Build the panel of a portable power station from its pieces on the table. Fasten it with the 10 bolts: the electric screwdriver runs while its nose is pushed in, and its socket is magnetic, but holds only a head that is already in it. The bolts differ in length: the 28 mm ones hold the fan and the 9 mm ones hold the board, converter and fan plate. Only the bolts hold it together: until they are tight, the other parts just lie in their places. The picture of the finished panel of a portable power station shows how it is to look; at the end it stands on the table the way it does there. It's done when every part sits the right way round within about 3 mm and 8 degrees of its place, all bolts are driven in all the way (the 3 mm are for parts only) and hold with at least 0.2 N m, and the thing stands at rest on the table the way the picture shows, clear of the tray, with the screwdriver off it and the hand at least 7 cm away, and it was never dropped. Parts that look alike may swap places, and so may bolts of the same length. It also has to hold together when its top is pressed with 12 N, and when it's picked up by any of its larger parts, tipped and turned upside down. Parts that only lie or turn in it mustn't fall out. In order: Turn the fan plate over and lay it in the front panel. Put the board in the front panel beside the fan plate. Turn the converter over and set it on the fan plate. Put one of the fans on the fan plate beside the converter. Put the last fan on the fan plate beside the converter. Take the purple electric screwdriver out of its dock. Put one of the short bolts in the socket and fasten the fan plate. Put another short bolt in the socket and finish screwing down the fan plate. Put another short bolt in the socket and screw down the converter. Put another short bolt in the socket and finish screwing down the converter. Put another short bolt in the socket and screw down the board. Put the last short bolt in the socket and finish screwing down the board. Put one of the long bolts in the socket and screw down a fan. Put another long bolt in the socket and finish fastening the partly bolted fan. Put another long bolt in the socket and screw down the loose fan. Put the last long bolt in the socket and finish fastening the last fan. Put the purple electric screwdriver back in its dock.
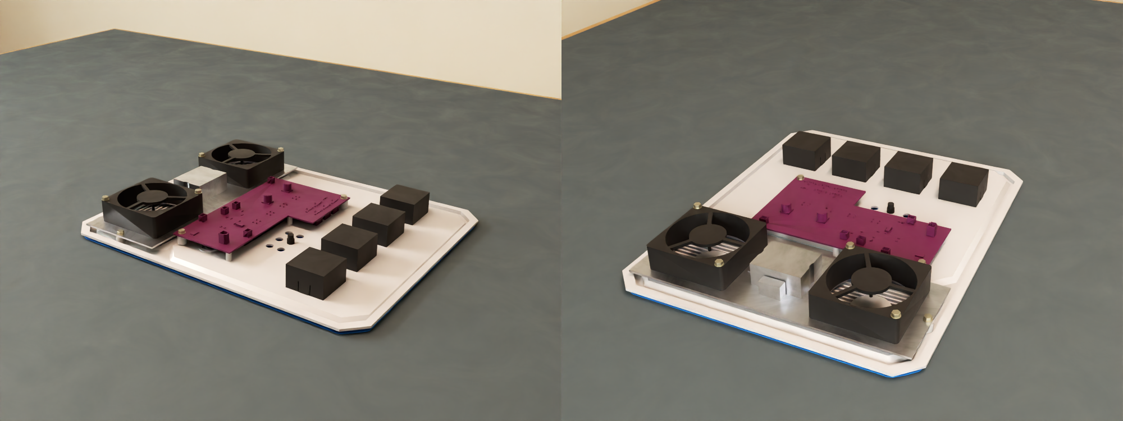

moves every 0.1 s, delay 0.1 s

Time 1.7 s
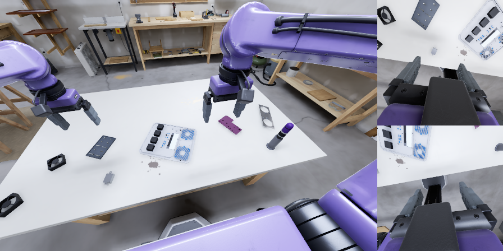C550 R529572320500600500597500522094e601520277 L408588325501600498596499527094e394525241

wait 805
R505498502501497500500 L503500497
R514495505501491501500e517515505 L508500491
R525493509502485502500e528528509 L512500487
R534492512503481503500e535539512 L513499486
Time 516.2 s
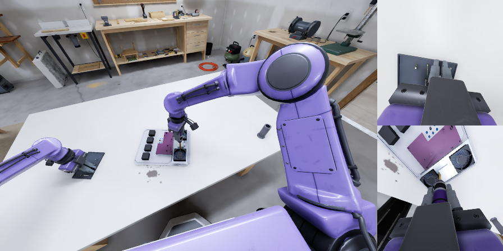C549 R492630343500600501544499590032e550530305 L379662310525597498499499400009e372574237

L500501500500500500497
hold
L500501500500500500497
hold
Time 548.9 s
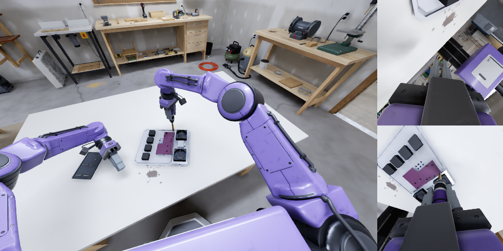C550 R480622371500600500545500590032e536551312 L426642306559546433563422502009e392571271

L476503509519514498500e493499493
Re503501502 L476503508518514499500
L477504509518514499500
L477504509518513499500
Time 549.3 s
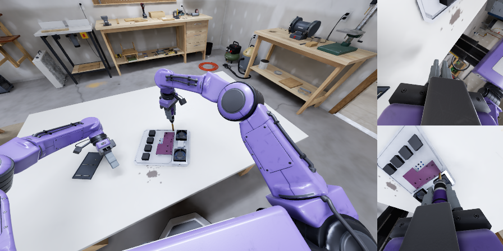C550 R480622371500600500545500590032e536551312 L418644308548560436559424473009e390571270

L478503510519514499500
L477503509518513499500
L477503509518514499500
L477503509518514498500
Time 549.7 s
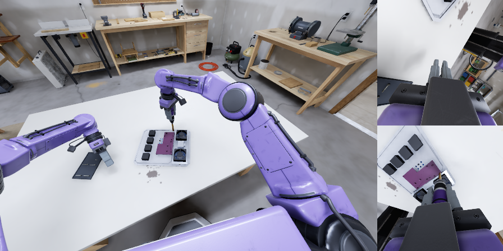C550 R480623371500600500545500590032e536552312 L409645311539573443551432448009e387570266

L477502510519514498500
L477502510519514499500
L477502510519513499500
L477503510518513499500
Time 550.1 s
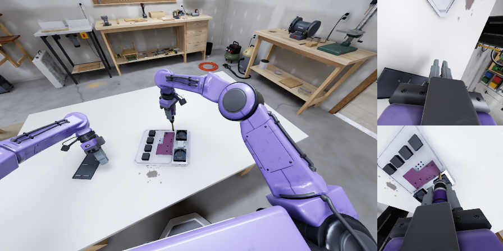C550 R480623371500600500545500590032e536552312 L401647314532583455539445426009e383569262

L477503510518513499500
L478502511518514499500
L478502510519514499500e489507481
Re500500499 L478501511519514498500
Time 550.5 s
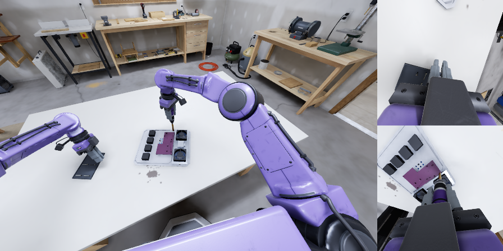C550 R480623371500600500545500590032e536552312 L392648318527591470525463410009e380570256

L478502510518514498500e490508482
L478503511518513498500
L479511510517512499500
L482516509515511499500
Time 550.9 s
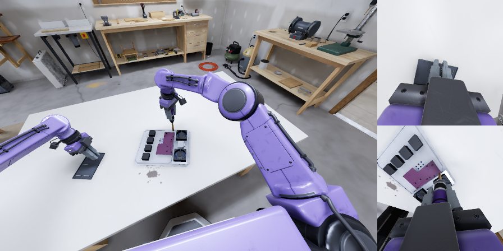C550 R480623371500600500545500590032e536552313 L384650322525596486507484402009e377573250

L489520506510507500500
L495520503505503500500
L499513501
L501506500
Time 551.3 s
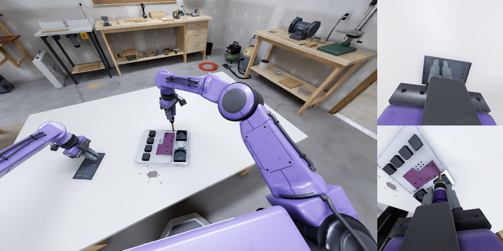C550 R480623371500600500545500590032e536552313 L379656324525597497497498400009e376576248

hold
hold
hold
hold
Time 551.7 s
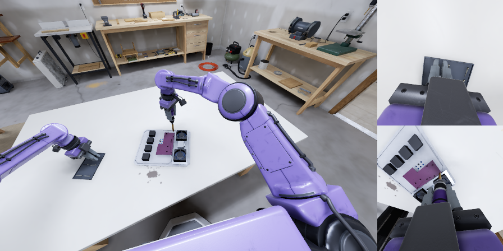C550 R480623371500600500545500590032e536552313 L379658324525597498498498400009e376577249

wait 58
R500500500
R500503500
R499505499
R499506499
R500504499
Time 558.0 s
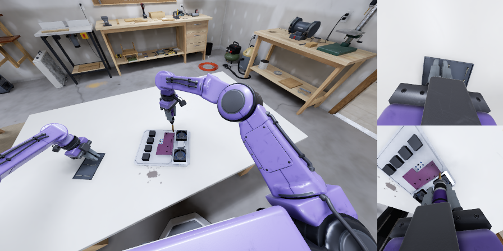C550 R480625371500600500545500589032e536553313 L379658324525597498498498400009e376577248

R500503499
hold
hold
hold
